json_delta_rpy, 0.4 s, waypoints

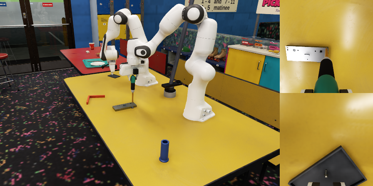R 238 -690 40, 0 0 -100, -28 -96 0, 17. L 347 5 207, 1 0 -100, -100 -1 -1, 34. Camera 1015 1326 711, -45 -81 -39, -88 48 1

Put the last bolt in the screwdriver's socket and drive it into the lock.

{"right": {"position": {"x": -0.1, "y": -0.1, "z": 0.1}}, "left": {"position": {"x": -0.5, "y": -0.1, "z": -0.3}, "rotation": {"roll": -0.4, "pitch": -0.3, "yaw": 3.4}, "grip": 0.00}}
